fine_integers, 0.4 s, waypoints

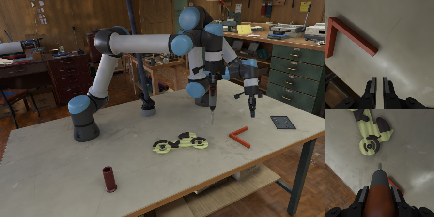R 476 171 1044, 1 0 -100, -80 60 -1, 35. L 482 444 848, 40 -19 -90, -54 74 -39, 10. Camera 1285 -443 1445, -83 35 -44, 42 90 -7
47640,17067,104420,-13952,28018,-42,3479,48247,44435,84801,-9200,26268,-4500,1000

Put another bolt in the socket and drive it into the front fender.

47604,17111,104538,-13964,28016,-44,108,50508,53791,84387,-5391,27059,-1345,946
